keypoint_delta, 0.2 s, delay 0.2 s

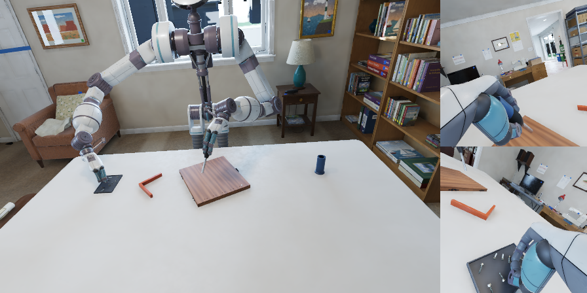R -674 737 1027, 14 99 -9, 51 -15 -85, 0, tips 24 50 133, 28 65 135, 9 56 79. L -107 580 1006, -33 87 -36, 6 40 92, 21, tips 22 -37 153, 33 -79 155, 9 -77 154. Base. Camera 760, -4 49 87, 100 9 0

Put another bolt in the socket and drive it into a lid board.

R542485480520497517520498517t501505497i501495498m500500500 L500499500500495487501507514t503469489i497520493m500511495
